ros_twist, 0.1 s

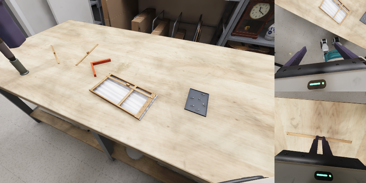R 284 -713 71, 0 0 -100, -79 61 0, 17. L 324 185 416, 0 0 -100, 1 -100 0, 128. Base. Camera 148 -13 480, 66 -11 -74, -16 -99 0

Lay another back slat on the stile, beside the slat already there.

right_twist: {linear: {x: -0.001, y: 0.004, z: 0.012}, angular: {x: 0.00, y: 0.00, z: 0.00}}
right_gripper: {position: 0.000}
left_twist: {linear: {x: 0.000, y: 0.000, z: 0.000}, angular: {x: 0.00, y: 0.00, z: 0.00}}
left_gripper: {position: 0.128}
cmd_vel: {linear: {x: 0.000, y: 0.000}, angular: {z: 0.00}}
